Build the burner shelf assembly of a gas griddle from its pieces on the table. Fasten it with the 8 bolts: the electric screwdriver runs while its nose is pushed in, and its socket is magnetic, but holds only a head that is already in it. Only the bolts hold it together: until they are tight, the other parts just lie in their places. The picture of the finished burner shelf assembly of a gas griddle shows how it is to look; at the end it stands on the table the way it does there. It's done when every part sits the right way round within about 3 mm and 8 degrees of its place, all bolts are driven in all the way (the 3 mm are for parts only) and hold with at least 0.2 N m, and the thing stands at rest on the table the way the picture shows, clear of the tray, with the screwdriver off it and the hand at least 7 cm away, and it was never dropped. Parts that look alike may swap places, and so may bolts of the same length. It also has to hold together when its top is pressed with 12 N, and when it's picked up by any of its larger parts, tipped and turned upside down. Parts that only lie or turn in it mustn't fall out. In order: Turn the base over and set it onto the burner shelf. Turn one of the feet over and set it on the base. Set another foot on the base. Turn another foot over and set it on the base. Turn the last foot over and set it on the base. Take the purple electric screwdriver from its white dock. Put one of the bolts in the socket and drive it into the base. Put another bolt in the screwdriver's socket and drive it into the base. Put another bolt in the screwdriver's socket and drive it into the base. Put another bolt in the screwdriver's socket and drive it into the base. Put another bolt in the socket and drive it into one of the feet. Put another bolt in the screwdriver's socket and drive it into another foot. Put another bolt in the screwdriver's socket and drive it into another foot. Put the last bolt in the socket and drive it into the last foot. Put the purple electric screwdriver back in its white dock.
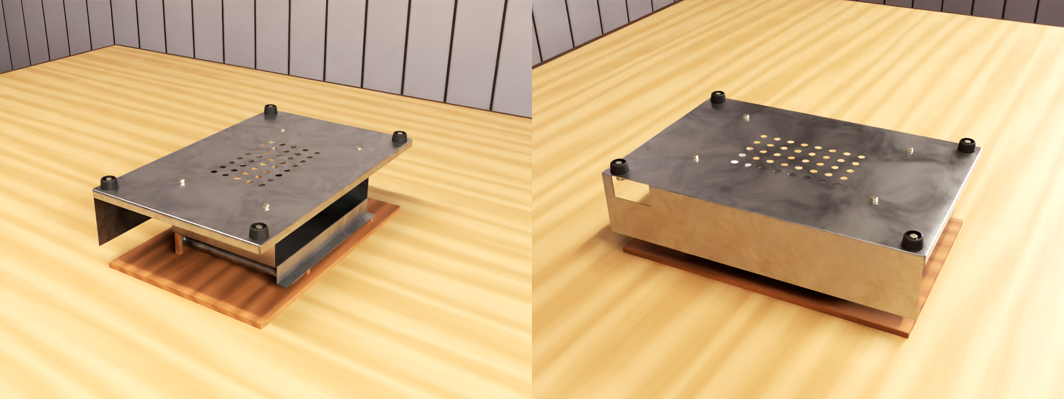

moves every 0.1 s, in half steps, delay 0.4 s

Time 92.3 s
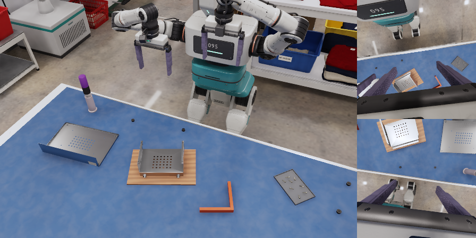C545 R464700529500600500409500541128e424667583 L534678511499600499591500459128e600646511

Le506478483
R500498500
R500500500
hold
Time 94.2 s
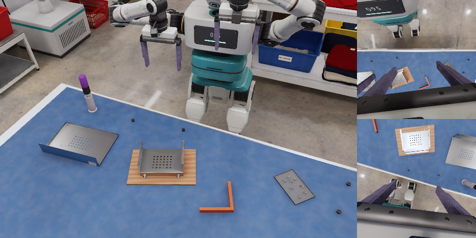C545 R477688512500600500403500524128e429653560 L549666506500600499597500476128e615633514

R496500501 L497500500 B515501561
R484500504500504500500 L490500496500504500500 B513501552
R477500508500506500500 L482498493500506500500 B510500540
R467500510499508499500 L473500490500508500500 B506500526
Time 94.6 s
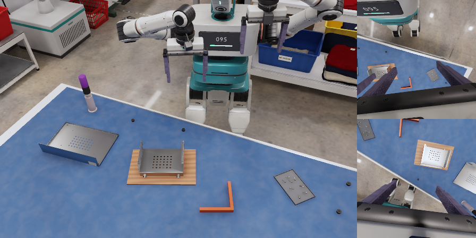C545 R502688490500600501400500497128e444652526 L572666504500600499600500503128e635633527

R458500511499510499500 L466500486501512499500 B503500512
R457498514500512500500 L466498486501512499500
R465500513500510500500 L470500487500510500500
R477500508500506500500 L482502493e486504486
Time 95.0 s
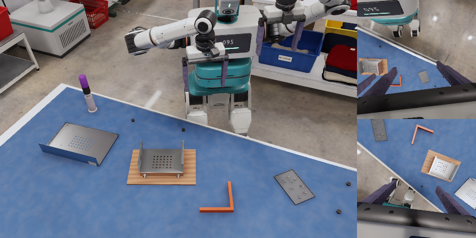C545 R517688479500600501401500483128e454653505 L585666503500600499599501517128e643633536

R490500504 L493500496499502501500
R497500500 L499500499
hold
hold
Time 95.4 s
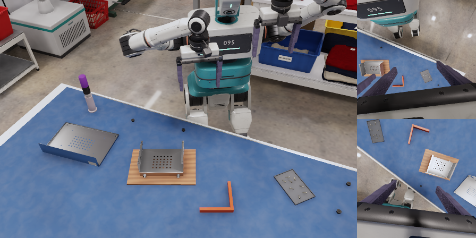C545 R510688480500600500401500489128e448654506 L579666500500600500599500510128e638632533

hold
R500500500
hold
hold
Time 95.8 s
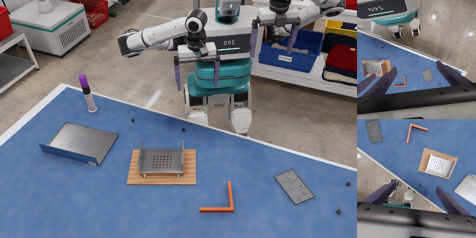C545 R509688481500600500400500490128e447654506 L578666499500600499600500509128e637633532

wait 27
R496502490500506497500
R486510466499518493500
R464524432499538487500
R433540398500560483500
R389560371499580484500e452558511
R338588362497594489500
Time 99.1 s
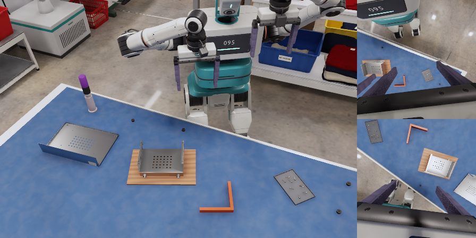C545 R509688480501600500400501492128e446655506 L578666499500600499600501510128e637633532

R281616376499606496500
R228636409500612506500e436572546
R190648463501612518500
R177644526505606528500
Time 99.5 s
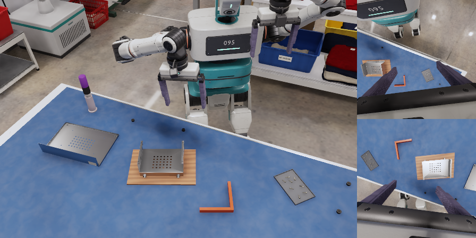C545 R494697459511599497407512535128e438664508 L578666499500600499600501510128e637633532

R190622579507594535500
R228594612508578537500e457538562
R284564618508560534500
R350536598507542527500
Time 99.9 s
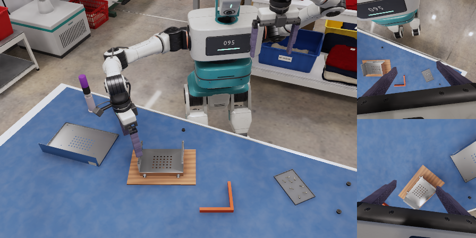C545 R437726439503600492462508592128e425678517 L578666499500600499600501510128e637633532

R418514559503524517500
R470504521
hold
R501500499501500501500
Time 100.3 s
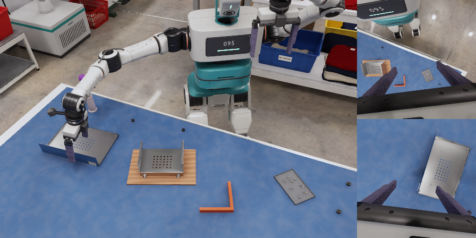C545 R378748460478597505521500598128e416686528 L578666499500600499600500510128e637634532

hold
hold
hold
hold
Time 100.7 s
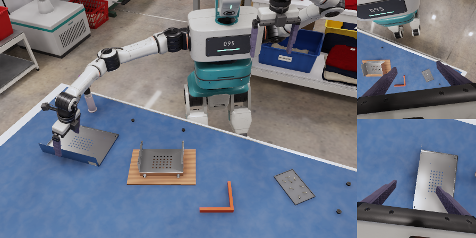C545 R367750468472595509531501595128e415687532 L578666499500600499600500510128e637634532

hold
R500500500500498500460
R497510500500498500460
R493524501500500500460
R491530503
R491528503500500500460
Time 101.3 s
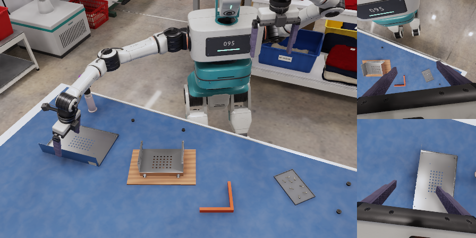C545 R367750468471595509531500595128e415687531 L578666499500600499600500510128e637634532

R493516501500500500460
R497506500500500500460
R500502500500500500460
R500500500500500500463
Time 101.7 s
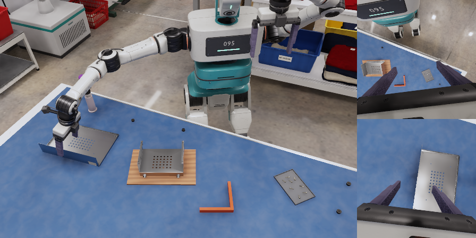C545 R366754468471595510531500595092e415688531 L578666499500600499600500510128e637634532

hold
hold
hold
hold
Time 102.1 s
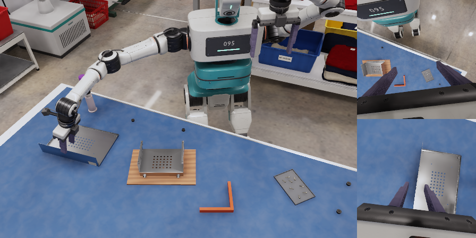C545 R365756468471595510531500595043e415689531 L578666499500600499600500510128e637634532

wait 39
Re500512500
Le500500500
Re501520501
Re503528500 Le503496500
Re504526499
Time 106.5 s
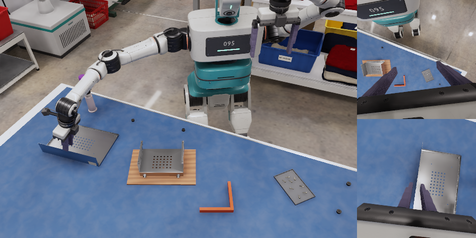C545 R365756468471595510531500595024e415689531 L578666499500600499600500510128e637634532

Re504518499
Re506520497
Re506520497
Re506520497
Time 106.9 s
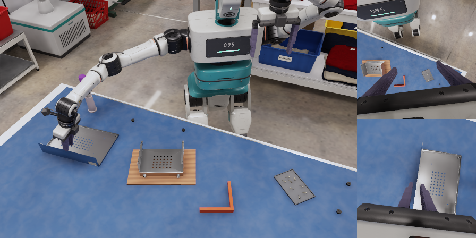C545 R365756468471595509531500595024e415693531 L578666499500600499600500510128e636634532

Re506522494
Re509520494
Re510522493
Re511522492
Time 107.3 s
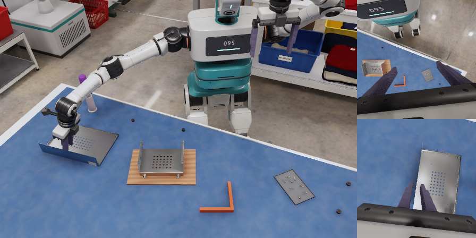C545 R365756468471595509531500595024e416697530 L578666499500600499600501510128e637633532

Re513522490
Re511518492
hold
hold
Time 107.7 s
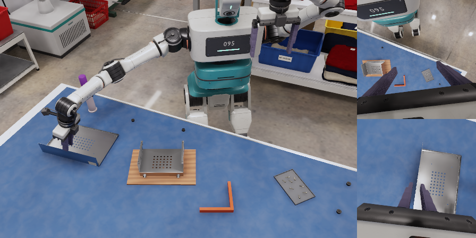C545 R365756468471595509531500595024e418702529 L578666499500600499600500510128e637634532

hold
hold
hold
hold
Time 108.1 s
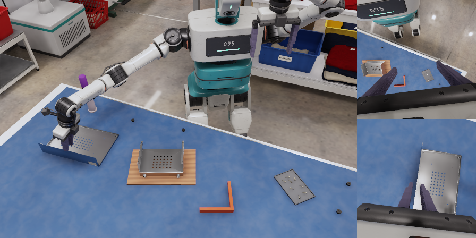C545 R365756468471595509531500595024e420705527 L578666499500600499600500510128e637634532

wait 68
R499510504
R494522508499500501500
R487536510e489500523
R482550510
R480556511
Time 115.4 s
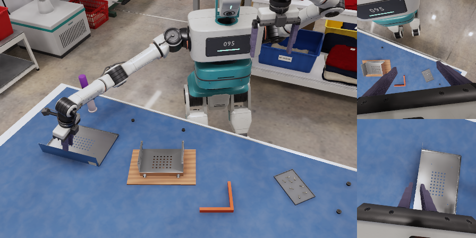C545 R365756468471595509531500595024e420705527 L578666499500600499600500510128e637634532

R483556508
R486548506
R487538504499500501500
R491526503
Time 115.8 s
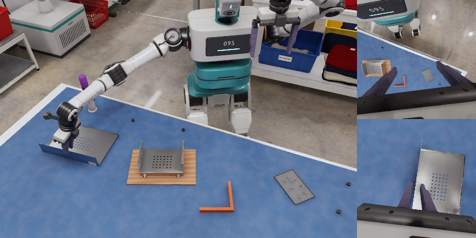C545 R362766470470595509531501595024e419706530 L578666499500600499600501510128e637633532

R496516499500498500476
hold
hold
hold
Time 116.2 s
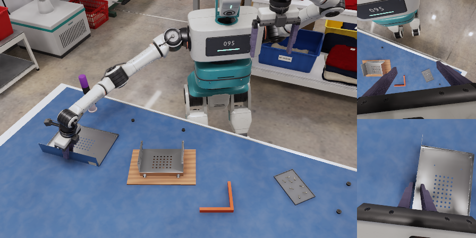C545 R359775472470595509531501595024e420709530 L578666499500600499600501510128e637633532

R499500501
hold
hold
R497492500
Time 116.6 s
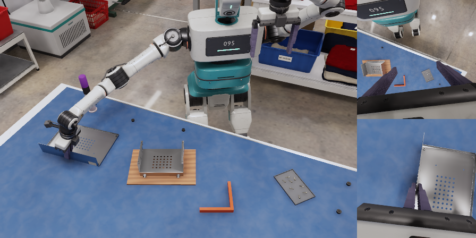C545 R359777471470595508530501595000e420709529 L578666499500600499600500510128e637633532

R497482500
R496466501499500501500
R501452501
R510446499499502499500
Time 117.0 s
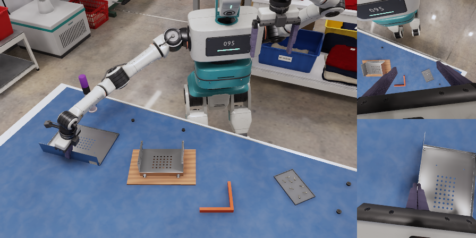C545 R359777471471595509530500595000e421709528 L578666499500600499600500510128e637633532

R517444497499506496500
R540450497493512490500
R565458498486518486500
R578466496485520482500
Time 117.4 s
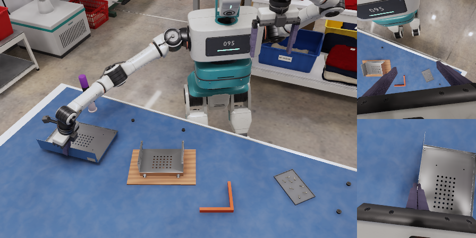C545 R359769471470595508531502595000e419707530 L578666499500600499600500510128e637633532

R582470495485522479500
R585472492485522476500
R586472493486522474500e493506524
R589472493486520472500
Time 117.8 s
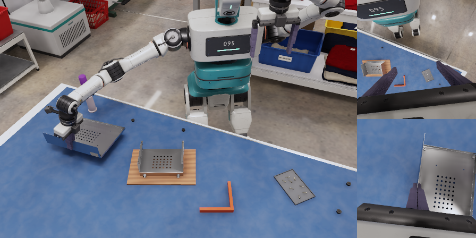C545 R369759470478598502541507591000e415705536 L578666499500600499600500510128e637633532

R592472493487518470500e489490528
R593468492489516469500
R592464491492516466500e491486520
R592466491493514465500
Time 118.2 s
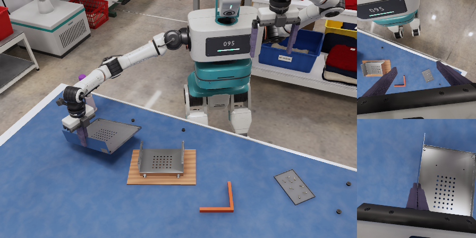C545 R388753468495600492558510581000e412705543 L578666499500600499600500510128e637634532

R592468491496512465500
R595468491497510463500
R595466491499510462500e504504499
R592466493503508460500
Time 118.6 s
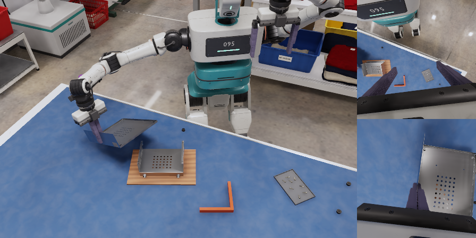C545 R408746466516597482569502572000e410703549 L578666499500600499600500510128e636634532

R589466496506508458500
R588468495510508456500
R589464493513508456500
R592462493514508455500
